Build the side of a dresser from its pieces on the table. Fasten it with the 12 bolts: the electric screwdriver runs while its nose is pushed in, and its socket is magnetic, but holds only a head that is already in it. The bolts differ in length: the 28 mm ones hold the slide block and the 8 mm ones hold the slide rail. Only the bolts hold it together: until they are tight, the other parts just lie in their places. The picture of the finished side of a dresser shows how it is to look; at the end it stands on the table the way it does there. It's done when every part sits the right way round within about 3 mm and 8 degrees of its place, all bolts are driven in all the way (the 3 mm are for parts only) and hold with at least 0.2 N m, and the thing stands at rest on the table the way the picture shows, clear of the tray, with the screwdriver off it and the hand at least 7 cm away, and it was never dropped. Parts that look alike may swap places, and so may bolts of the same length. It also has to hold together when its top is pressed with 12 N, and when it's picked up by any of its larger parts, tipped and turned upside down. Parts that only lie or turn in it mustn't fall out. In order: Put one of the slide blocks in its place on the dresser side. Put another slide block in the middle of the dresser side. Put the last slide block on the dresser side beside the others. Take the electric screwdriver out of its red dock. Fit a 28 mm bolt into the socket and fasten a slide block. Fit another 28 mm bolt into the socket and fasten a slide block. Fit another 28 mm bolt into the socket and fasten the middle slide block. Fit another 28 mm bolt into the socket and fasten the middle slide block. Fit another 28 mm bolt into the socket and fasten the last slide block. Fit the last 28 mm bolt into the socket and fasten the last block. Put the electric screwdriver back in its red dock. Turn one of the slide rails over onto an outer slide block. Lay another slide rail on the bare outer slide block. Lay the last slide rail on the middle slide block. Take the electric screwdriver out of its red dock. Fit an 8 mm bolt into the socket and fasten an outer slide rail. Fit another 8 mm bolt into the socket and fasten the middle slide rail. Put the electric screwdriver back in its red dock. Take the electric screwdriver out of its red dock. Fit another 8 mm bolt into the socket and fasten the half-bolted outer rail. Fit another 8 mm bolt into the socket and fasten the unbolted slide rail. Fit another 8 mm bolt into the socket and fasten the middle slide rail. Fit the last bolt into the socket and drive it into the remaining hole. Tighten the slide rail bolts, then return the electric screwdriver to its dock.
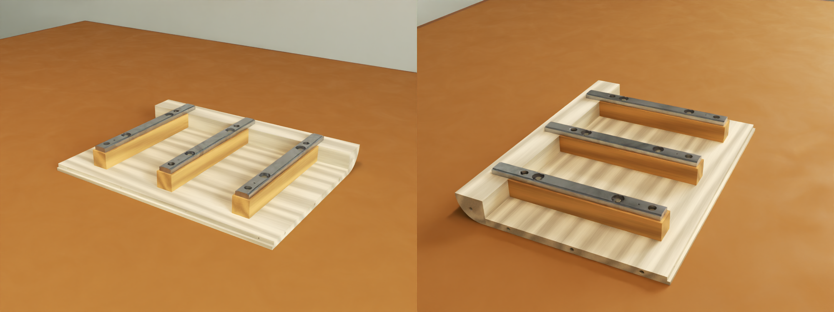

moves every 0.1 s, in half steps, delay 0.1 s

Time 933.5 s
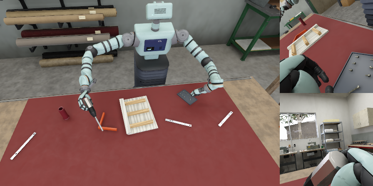C549 R430688382559547434443466425024t508520604i518558606m502554606e411669502 L613729444496598518599501515002t514472590i515450592m505464562e644694509

R523532488520512480500 L503520499502518501500
R527532488520510480500m501495498 L501522503
R533532491521508483500e523526473 L501518503500502500500
R538532493521506483500
R542532495523506484500t506523493
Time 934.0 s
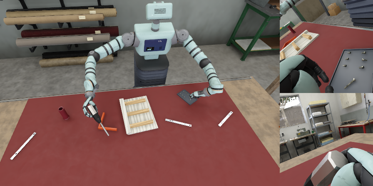C549 R437700377562548438432495427024t508520604i518558606m503554606e417677495 L613734444497598521600503501002t514472590i515450592m505464562e639695504

R542528495523504484500
R544526496523502484500 L502498505
R549526498523502484500
R554528502524502485500
R557526506524500487500
